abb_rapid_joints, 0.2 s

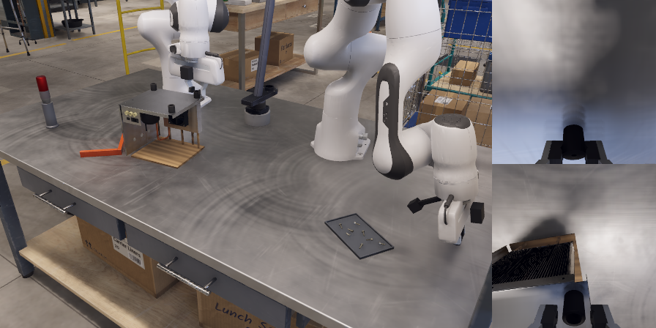R joints 50 -10 3 151 -1 39 54, 313 -20 971, 3 0 -100, 0 100 0, 30. L joints -32 32 -19 139 14 0 28, 335 797 786, 0 26 -97, -100 0 0, 19. Camera 1266 853 1408, -71 -51 -48, -58 81 0
T_ROB_R: MoveAbsJ [50.2,-10.5,3.4,150.7,-0.9,38.9,54.4], vmax, fine, tool0;
T_ROB_R: g_MoveTo 29.5;
T_ROB_L: MoveAbsJ [-32.5,31.8,-19.4,138.6,13.7,0.0,28.2], vmax, fine, tool0;
T_ROB_L: g_MoveTo 18.8;

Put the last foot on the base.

T_ROB_L: MoveAbsJ [-30.8,29.8,-21.2,139.2,13.4,1.6,28.4], vmax, fine, tool0;
T_ROB_L: g_MoveTo 0.0;
